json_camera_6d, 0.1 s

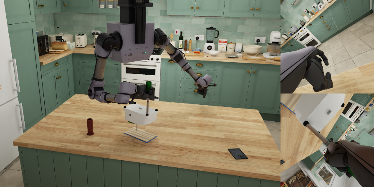R 108 17 1668, 98 19 -6, 6 0 100, 0, tips 33 78 94, 26 110 122, 5 36 68, -11 31 66, -25 27 67. L 569 36 2409, -2 94 33, 2 33 -94, 11, tips 16 -28 108, 22 -64 110, 5 -44 74, -11 -40 66, -27 -38 59. Base. Camera 901, 1 -94 -33
{"right": {"position": [0.108, 0.017, 1.668], "rotation": [-0.187, 0.982, 0.015, 0.059, -0.004, 0.998], "gripper": 0.000, "thumb": [0.033, 0.078, 0.094], "index": [0.026, 0.110, 0.122], "middle": [0.005, 0.036, 0.068], "ring": [-0.011, 0.031, 0.066], "little": [-0.025, 0.027, 0.067]}, "left": {"position": [0.569, 0.036, 2.409], "rotation": [1.000, 0.009, 0.020, 0.016, 0.327, -0.945], "gripper": 0.011, "thumb": [0.016, -0.028, 0.108], "index": [0.022, -0.064, 0.110], "middle": [0.005, -0.044, 0.074], "ring": [-0.011, -0.040, 0.066], "little": [-0.027, -0.038, 0.059]}, "base": [0.000, 0.000, 0.000]}

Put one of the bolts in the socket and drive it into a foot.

{"right": {"position": [0.108, 0.021, 1.669], "rotation": [-0.183, 0.983, 0.018, 0.063, -0.007, 0.998], "gripper": 0.000, "thumb": [0.033, 0.078, 0.094], "index": [0.026, 0.110, 0.121], "middle": [0.005, 0.043, 0.058], "ring": [-0.012, 0.040, 0.049], "little": [-0.027, 0.038, 0.046]}, "left": {"position": [0.569, 0.036, 2.410], "rotation": [1.000, 0.010, 0.020, 0.016, 0.328, -0.945], "gripper": 0.011, "thumb": [0.016, -0.027, 0.108], "index": [0.023, -0.064, 0.109], "middle": [0.005, -0.044, 0.074], "ring": [-0.011, -0.040, 0.066], "little": [-0.027, -0.038, 0.060]}, "base": [0.000, 0.000, 0.000]}
